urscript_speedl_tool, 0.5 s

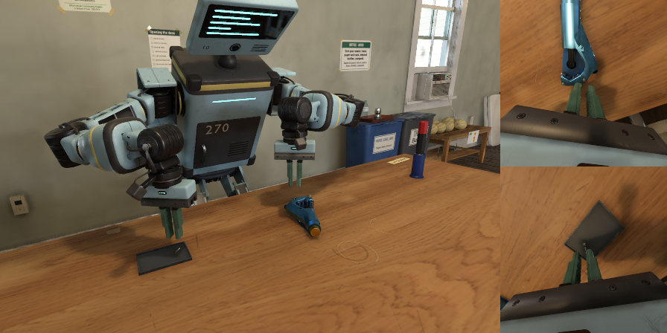R -187 323 570, 0 100 1, -98 0 20, 12. L 117 292 778, 0 100 0, -98 0 20, 12. Base. Camera 1143, -1 29 96, 100 5 0

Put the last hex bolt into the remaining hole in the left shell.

speedl(in_tool([-0.015, 0.006, 0.043, 0.00, 0.00, 0.00]), a=5) # right
rq_move(235) # right
speedl(in_tool([0.000, 0.000, 0.000, 0.00, 0.00, 0.00]), a=5) # left
rq_move(227) # left
set_base([0.000, 0.000, 0.000])
